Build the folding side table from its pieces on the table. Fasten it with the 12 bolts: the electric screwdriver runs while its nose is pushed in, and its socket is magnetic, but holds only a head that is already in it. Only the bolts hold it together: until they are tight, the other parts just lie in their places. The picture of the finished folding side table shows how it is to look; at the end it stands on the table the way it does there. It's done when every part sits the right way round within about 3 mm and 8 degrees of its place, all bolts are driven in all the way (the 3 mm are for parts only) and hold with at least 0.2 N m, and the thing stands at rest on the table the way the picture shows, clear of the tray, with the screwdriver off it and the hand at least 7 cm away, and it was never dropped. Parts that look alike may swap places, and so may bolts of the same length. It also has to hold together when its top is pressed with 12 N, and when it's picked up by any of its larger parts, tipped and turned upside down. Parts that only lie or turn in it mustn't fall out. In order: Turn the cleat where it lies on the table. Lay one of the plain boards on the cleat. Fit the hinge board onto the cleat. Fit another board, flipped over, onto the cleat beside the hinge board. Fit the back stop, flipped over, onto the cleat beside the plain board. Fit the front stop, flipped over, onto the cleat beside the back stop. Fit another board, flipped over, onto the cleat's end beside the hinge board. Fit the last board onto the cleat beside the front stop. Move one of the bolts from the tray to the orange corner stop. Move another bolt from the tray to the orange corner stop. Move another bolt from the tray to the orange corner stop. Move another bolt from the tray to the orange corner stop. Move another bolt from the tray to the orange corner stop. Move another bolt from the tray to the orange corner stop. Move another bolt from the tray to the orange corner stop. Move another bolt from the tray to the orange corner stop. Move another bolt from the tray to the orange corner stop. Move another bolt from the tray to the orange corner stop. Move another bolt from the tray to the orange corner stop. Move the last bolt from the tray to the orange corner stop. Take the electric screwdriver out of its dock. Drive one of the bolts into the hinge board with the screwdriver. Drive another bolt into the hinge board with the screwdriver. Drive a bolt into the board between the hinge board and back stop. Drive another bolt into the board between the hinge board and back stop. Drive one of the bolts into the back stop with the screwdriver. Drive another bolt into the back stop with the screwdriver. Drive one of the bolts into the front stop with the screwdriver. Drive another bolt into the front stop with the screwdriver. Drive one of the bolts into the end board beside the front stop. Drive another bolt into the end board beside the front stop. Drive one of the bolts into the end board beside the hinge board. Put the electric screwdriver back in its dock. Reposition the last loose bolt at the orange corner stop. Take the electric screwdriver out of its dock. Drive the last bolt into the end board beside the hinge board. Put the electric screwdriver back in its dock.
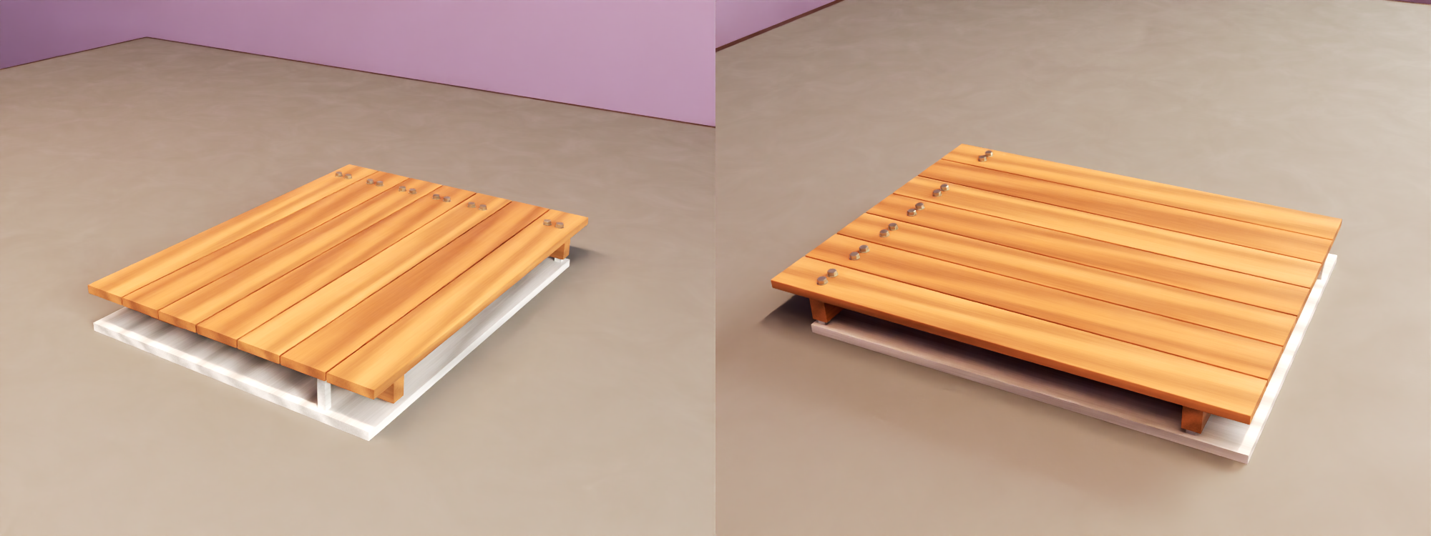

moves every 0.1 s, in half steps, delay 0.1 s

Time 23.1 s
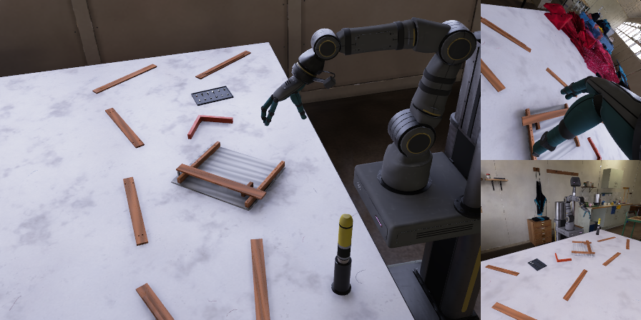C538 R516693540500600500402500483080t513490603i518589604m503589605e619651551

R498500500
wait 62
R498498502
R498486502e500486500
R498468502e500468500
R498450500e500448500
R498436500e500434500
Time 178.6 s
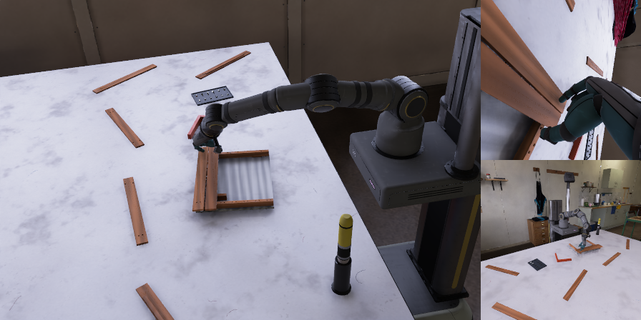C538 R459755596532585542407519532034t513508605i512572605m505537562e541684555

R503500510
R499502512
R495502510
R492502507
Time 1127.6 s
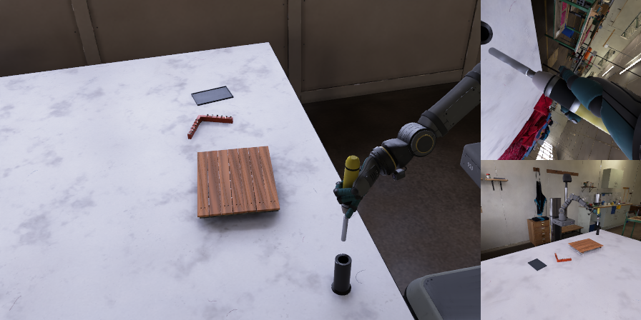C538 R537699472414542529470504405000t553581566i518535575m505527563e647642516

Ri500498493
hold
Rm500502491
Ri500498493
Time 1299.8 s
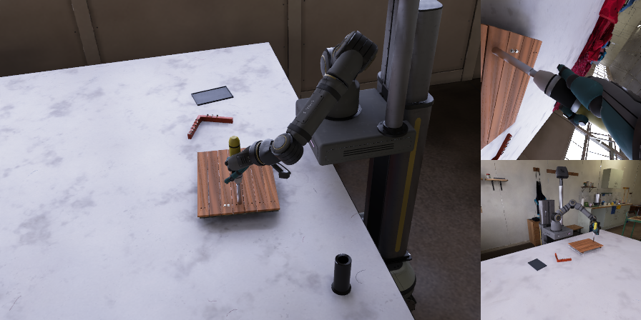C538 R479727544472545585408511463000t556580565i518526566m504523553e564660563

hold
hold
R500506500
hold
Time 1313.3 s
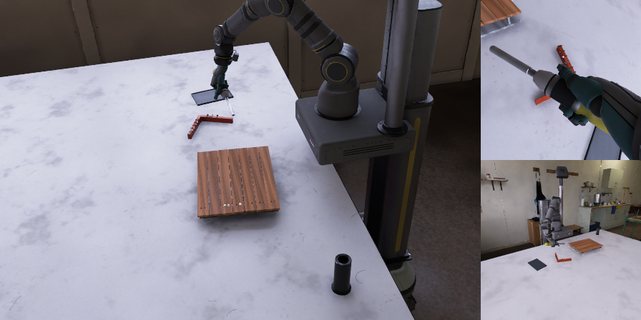C538 R473744667544589491412541477000t557580565i517526566m504523553e521648636

R495514627500526552500
R496514623506530552500
R496514619512532551500
R497518606515532545500
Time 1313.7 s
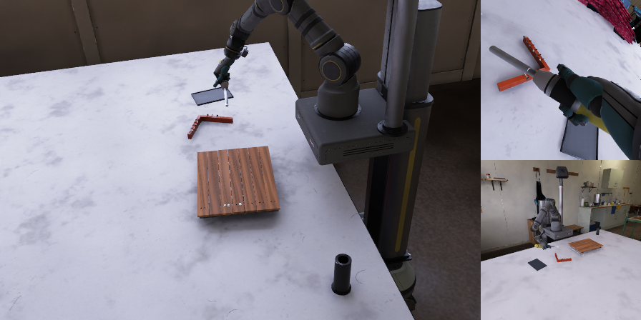C538 R470748689514598484401512491000t557580565i517526566m504523553e526653652

R496530582517528537500
R496540554514520525500
R496548522509512515500
R496548500e497522518
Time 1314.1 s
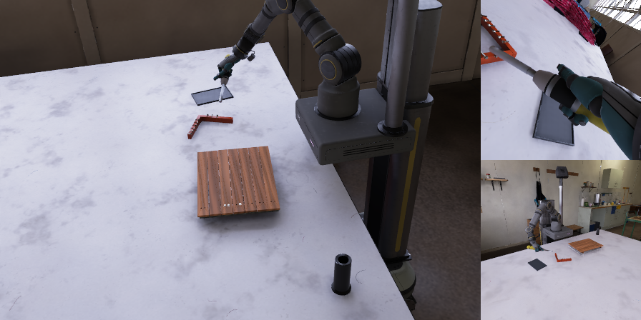C538 R469751702494599491400494504000t557580565i517526566m504523553e530655658

R497540490
R499526490
hold
hold
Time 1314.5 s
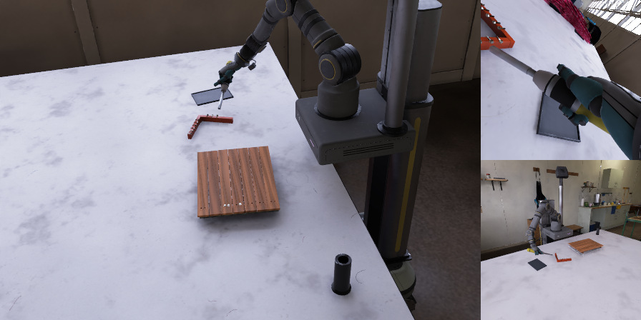C538 R469759702491599493401491507000t557580565i517526566m504523553e529659661

R500500498502500500500
hold
hold
hold
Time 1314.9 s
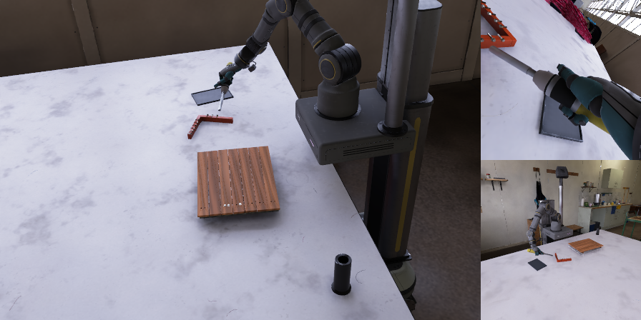C538 R469759702491599494401491506000t557580565i517526566m504523553e529659661

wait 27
R500496496
R499498492498502502500
R499498488
R499498484498504502500
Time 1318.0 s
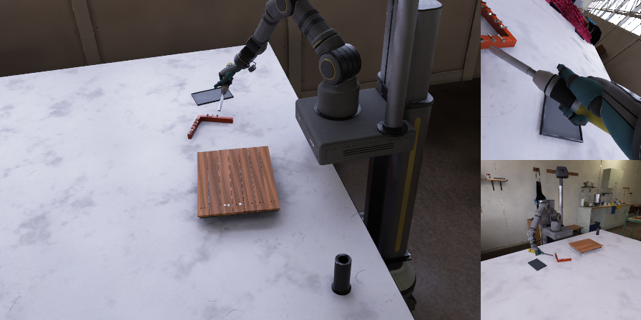C538 R469759701490599494401491507000t557580565i517526566m504523553e529658661

R499498484
R499500484
R499502484
R497502484
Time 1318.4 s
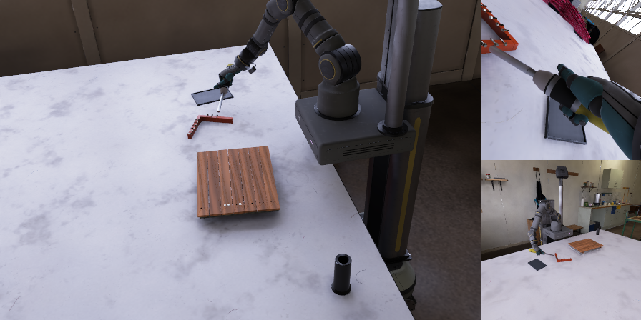C538 R469759699489599493401490508000t557580565i517526566m504523553e530657660

R497502484
R497502486
R497500488
R497500492
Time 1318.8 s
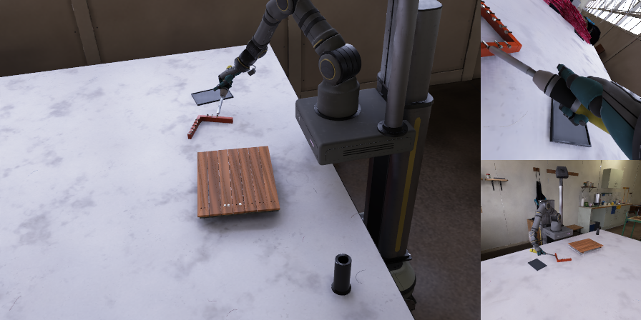C538 R468760696489599493401490509000t557580565i517526566m504523553e530657660

hold
R498500496
R498500496
hold
R500498496
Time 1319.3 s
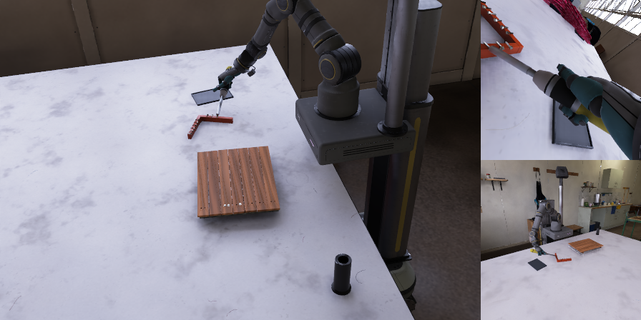C538 R468760696489599493401490508000t557580565i517526566m504523553e530657660

R500498494
R500498494
R500498500
hold
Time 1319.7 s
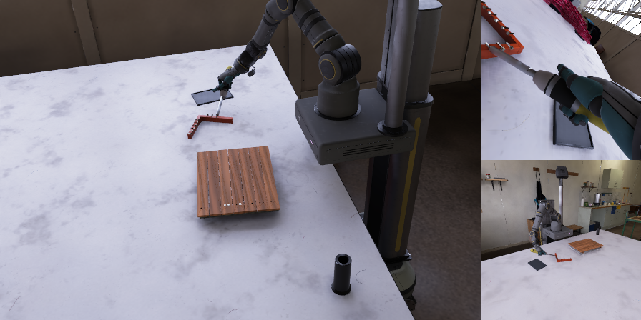C538 R468761695489599493401490509000t557580565i517526565m504523553e530657660

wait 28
R500496498
hold
R500498498
R500500498
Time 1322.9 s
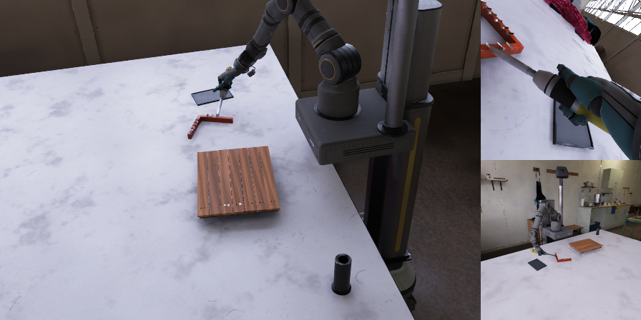C538 R468760695489599493401490508000t557580565i517526565m504523553e530657660

hold
R498502498
hold
hold
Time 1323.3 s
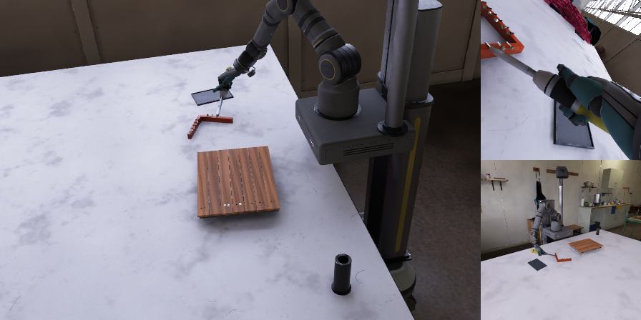C538 R468761695489599493401490509000t557580565i517526565m504523553e530657660

R500500498
hold
R502506500496500500500
R502518500484498503500
R500530500474498508500
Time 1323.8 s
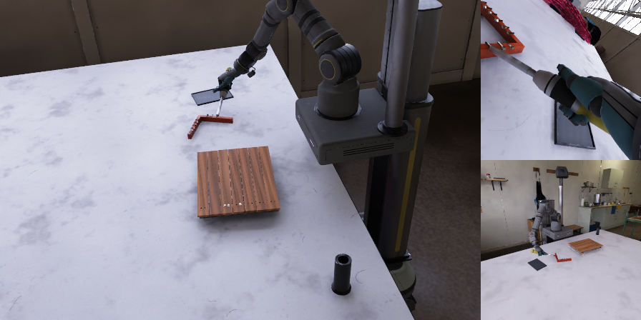C538 R468761695489599492401490509000t557580565i517526565m504523553e530657660

R500538500469498510500
R500534498470502500500
R504522496475504484500
R508510493482508467500
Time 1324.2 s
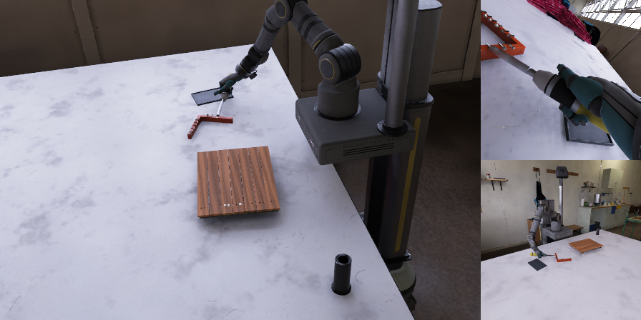C538 R468767695486596476401488510000t557580565i517526565m504523553e529665665

R512502495487508457500
R512498495491508451500
R512494495490508449500
R512494495490508449500
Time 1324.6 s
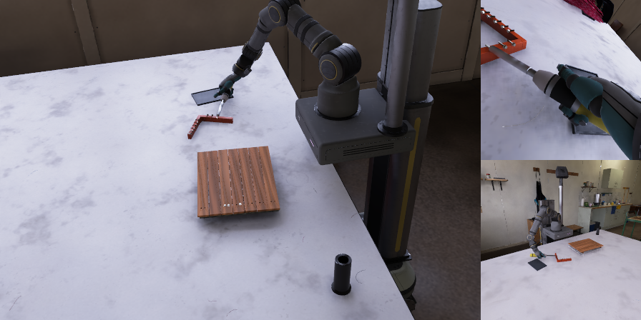C538 R470768694506595468402511514000t557580565i517526565m504523553e523666662

R512492495490508449500
R512492495490508449500
R510492495492508448500
R508492495492508448500
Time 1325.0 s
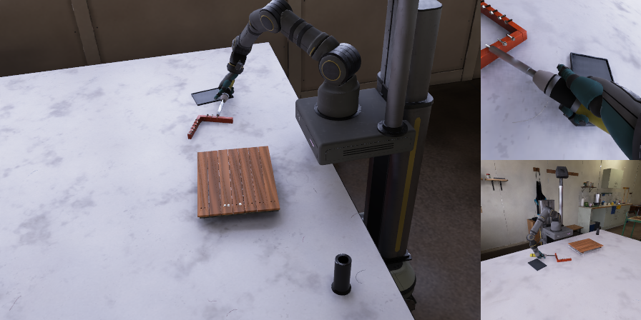C538 R473767693532586461410541517000t557580565i517526565m504523553e515670656

R508490495490508449500
R508490495493508456500
R506492498496506470500
hold
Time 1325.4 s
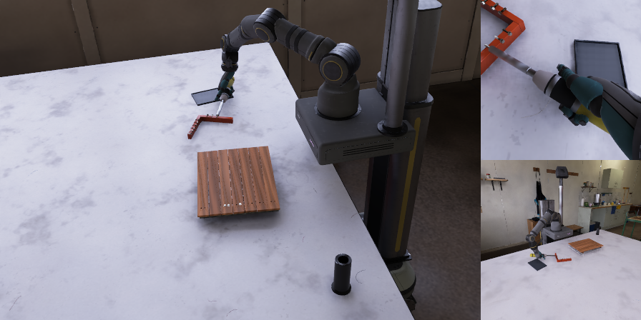C538 R475765692548576456422560518000t557580565i517526565m504523553e512676654

R500498498500500494500
hold
hold
hold
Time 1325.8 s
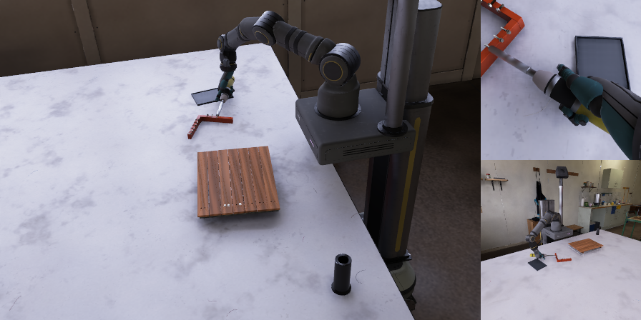C538 R475765692551573455425564518000t557580565i517526565m504523553e511678654

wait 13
R500498500
R500496502
R500494504
R503492508
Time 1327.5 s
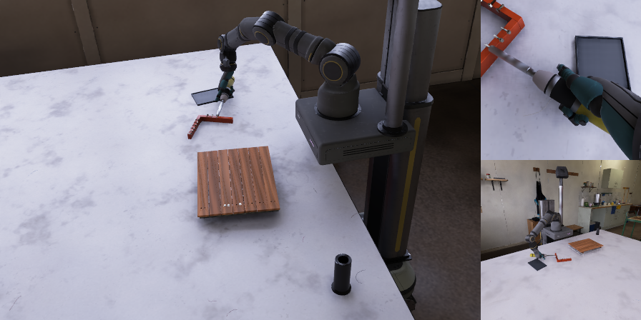C538 R476765692551573455425564517000t557580565i517526565m504523553e511678654

R503484510
R503474510
R501462508
R500458506
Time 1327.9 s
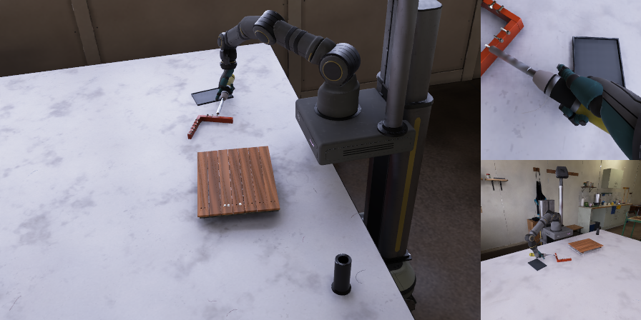C538 R476762694551573455425564518000t557580565i517526565m504523553e511677655

R500462504
R500474502
R500484502
hold
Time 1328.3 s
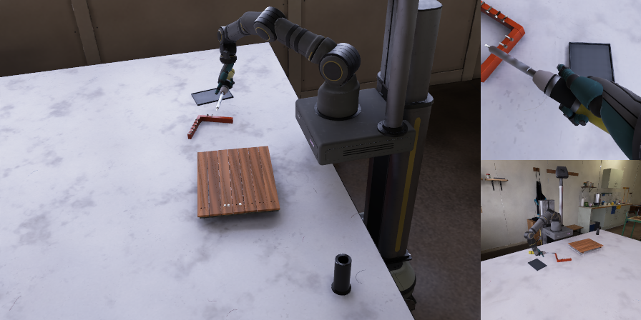C538 R476758695551573455425564518000t557580565i517526565m504523553e512675654

hold
hold
hold
hold
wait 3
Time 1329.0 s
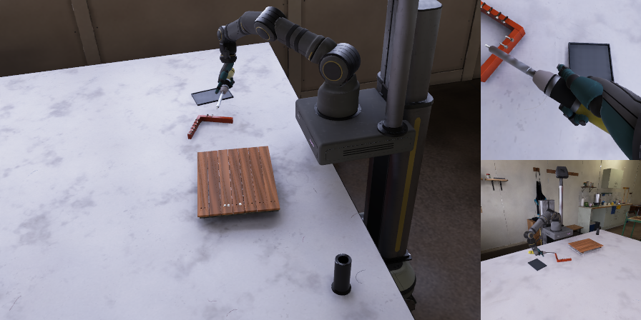C538 R476757695552573455425564518000t557580565i517526565m504523553e512675654

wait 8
R498494496
R497486492
R496472476502494498500
R493456454506488494500
R491452426507482489500
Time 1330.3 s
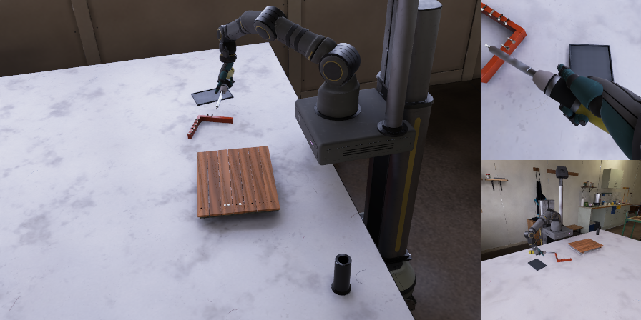C538 R476756694552573455425564517000t557580565i517526565m504523553e512674653

R487458403511478485500
R486470387513474483500e481448403
R486482377515470483500
R485486371517468485500
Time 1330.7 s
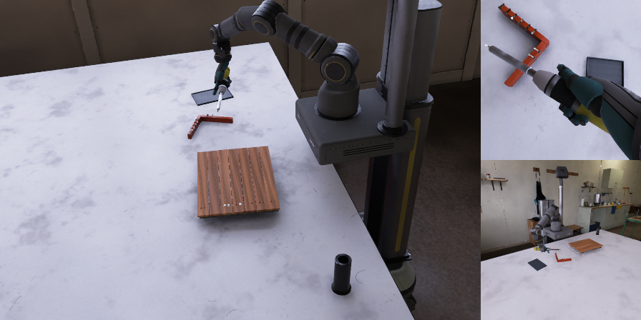C538 R474750679562571467428569512000t557580565i517526565m504523553e509663638

R485488369519468487500
R485482367519468489500
R487476365521466489500
R486470361523464490500
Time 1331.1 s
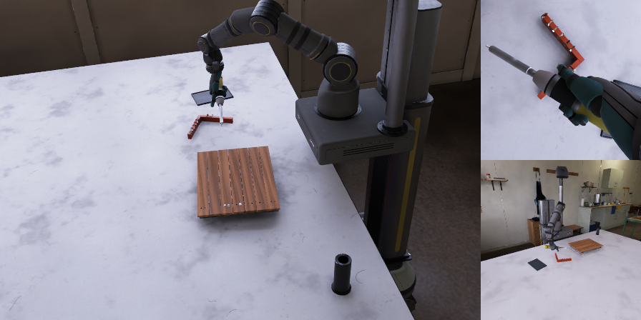C538 R473748662571569483431572508000t557580565i517526565m504523553e509658626

R484468357524464494500
R482468355524462496500
R484468355526462500500
R486468357526462502500e542484407
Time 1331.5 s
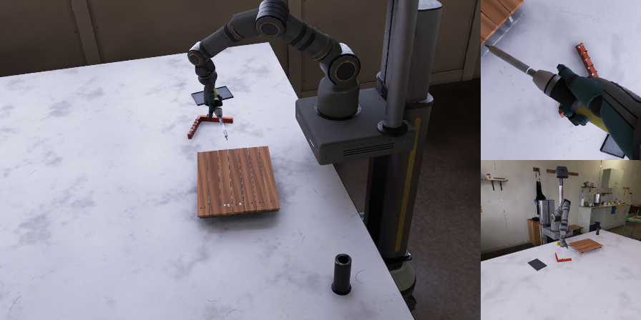C538 R470744641575566505433575504000t557580565i517526565m504523553e513653611

R488468356526462504500
R488468356525462508500
R488468354525460510500
R488466354523460514500
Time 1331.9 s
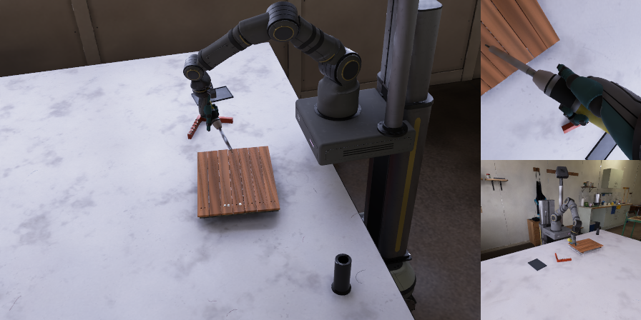C538 R468739620570565530432573501000t557580565i517526565m504523553e519650597

R490468354521458517500
R492468356519458519500
R492470356519458521500
R494468356518458523500
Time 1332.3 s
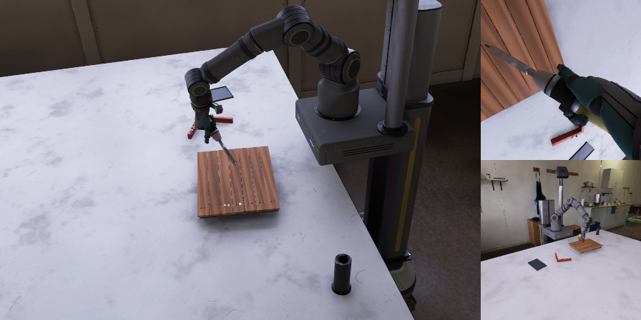C538 R466734598556565552427568494000t557580565i517526565m504523553e527650586

R494468358516456525500e548512445
R494468360512456527500
R495468362508454528500
R495472364506454530500
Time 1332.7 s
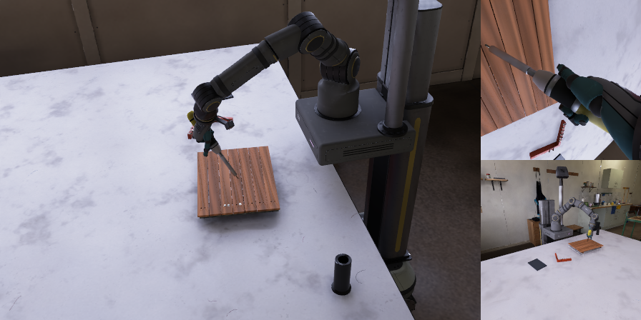C538 R464730577534565568421559483000t557580565i517526565m504523553e534652578

R495474368504456530500
R496484384502462526500
R496498410499470520500
R498508442499480512500
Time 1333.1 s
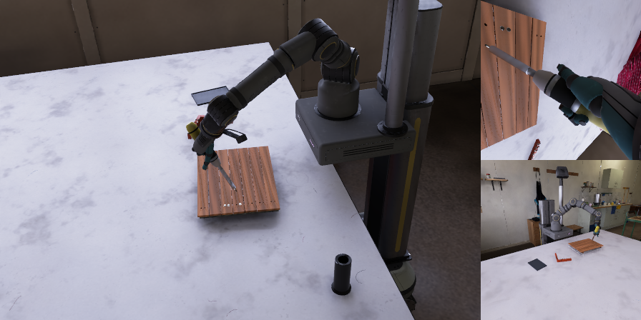C538 R462726555504565576419547464000t557580565i517526565m504523553e541655571

R498512470
R499510488
hold
R498502500
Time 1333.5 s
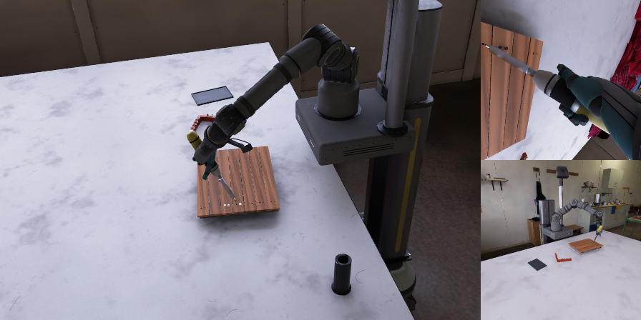C538 R461728549497565576420544459000t557580565i517526565m504523553e541657569

hold
hold
hold
hold
hold
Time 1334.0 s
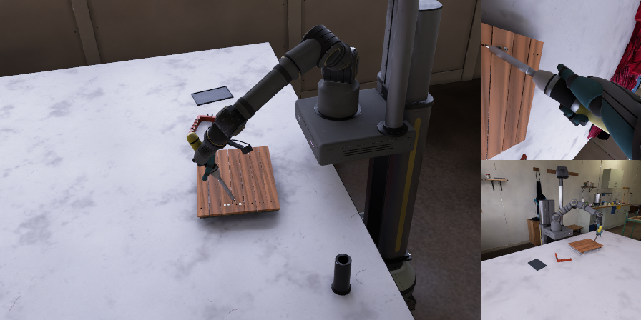C538 R461728549497565576420544459000t557580565i517526565m504523553e541657569

hold
hold
hold
hold
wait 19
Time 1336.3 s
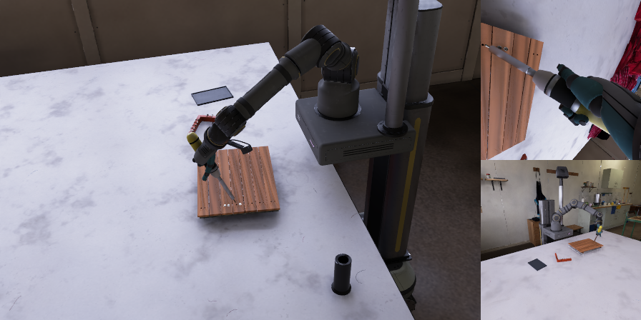C538 R461728549497565576420544459000t557580565i517526565m504523553e541657569

hold
hold
hold
hold
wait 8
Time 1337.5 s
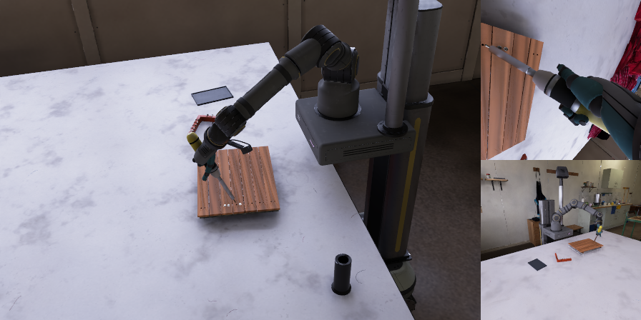C538 R461728549497565576420544459000t557580565i517526565m504523553e541657569

hold
hold
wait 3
R502502502
R504506504
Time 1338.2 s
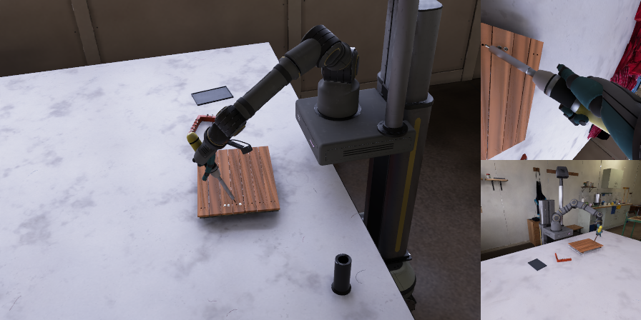C538 R461728549497565576420544459000t557580565i517526565m504523553e541657569

R504508504
R504508502
R502506502
hold
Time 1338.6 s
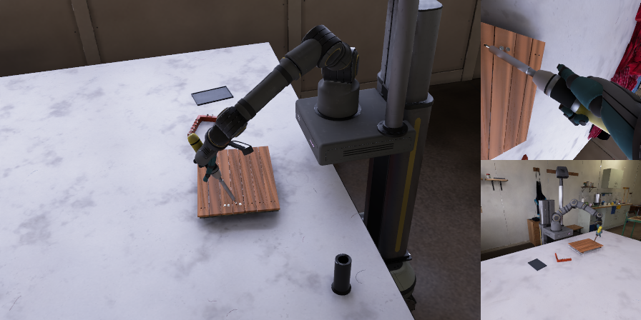C538 R462730549497565576420544459000t557580565i517526565m504523553e542657569

R498502502
hold
R496502502
R496500502
